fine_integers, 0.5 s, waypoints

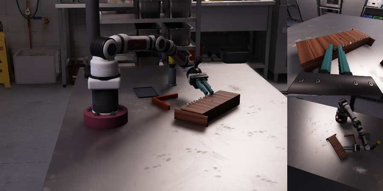R 433 157 60, 22 -95 -24, -97 -22 0, 14. Camera 49 -1636 621, 6 95 -30, 100 -6 -1
43300,15723,5966,15684,-12497,12330,1395

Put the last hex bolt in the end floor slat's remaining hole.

40000,18686,17120,15866,-15489,12511,1196
